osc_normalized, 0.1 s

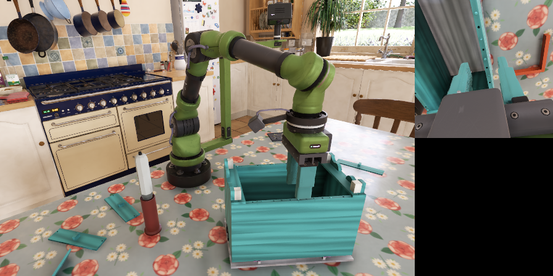R 480 -27 212, 0 0 -100, 82 -57 0, 40. Camera 718 -415 500, -75 53 -39, 59 80 -5

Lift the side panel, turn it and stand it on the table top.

[0.004, -0.003, -0.079, 0.000, 0.000, 0.000, 0.14]
